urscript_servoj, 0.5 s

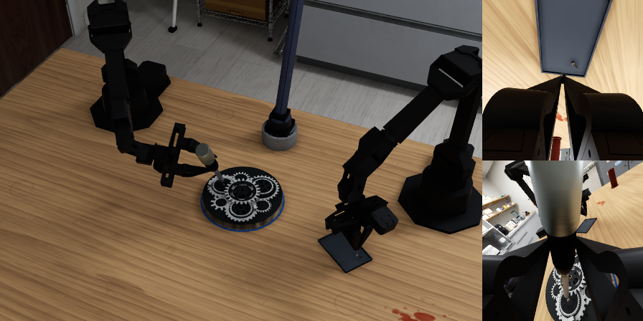R joints 35 20 105 95 69 85, 335 -42 182, -27 95 -15, 85 16 -50, 29. L joints 37 0 127 -18 53 105, 334 325 54, 18 18 -97, -83 55 -5, 2. Camera 1323 502 1231, -66 -31 -68, -41 91 -1
servoj([0.6179, 0.3576, 1.8373, 1.6502, 1.2031, 1.4839]) # right
rq_move(141) # right
servoj([0.6497, -0.0072, 2.2113, -0.3145, 0.9285, 1.8319]) # left
rq_move(249) # left

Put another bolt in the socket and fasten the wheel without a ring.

rq_move(159) # right
servoj([0.6691, 0.0066, 2.1844, -0.5453, 0.9809, 1.4159]) # left
rq_move(255) # left
